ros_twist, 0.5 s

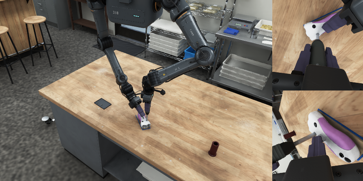R 195 172 62, 34 74 -57, -24 -52 -82, 0. L 214 212 156, 0 0 -100, -99 -15 0, 32. Base. Camera 1221 581 1077, -73 -33 -59, -42 91 2

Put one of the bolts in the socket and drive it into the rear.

right_twist: {linear: {x: 0.000, y: 0.000, z: 0.000}, angular: {x: 0.00, y: 0.00, z: 0.00}}
right_gripper: {position: 0.000}
left_twist: {linear: {x: 0.000, y: 0.000, z: -0.004}, angular: {x: 0.00, y: 0.00, z: 0.00}}
left_gripper: {position: 0.022}
cmd_vel: {linear: {x: 0.000, y: 0.000}, angular: {z: 0.000}}
